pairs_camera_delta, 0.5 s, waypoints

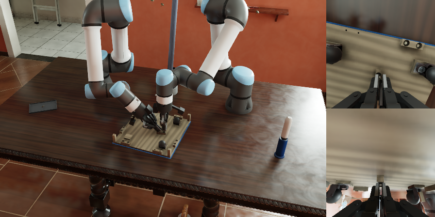R -31 95 1694, 68 68 27, 22 -54 82, 4. L 6 85 1674, 0 83 56, -16 56 -82, 6. Camera 1075, 1 -83 -56

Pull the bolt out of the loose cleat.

R: position x=-2 y=-5 z=-2 rotation rx=+0.2 ry=-0.1 rz=+0.3 grip=+1 | L: grip=-6
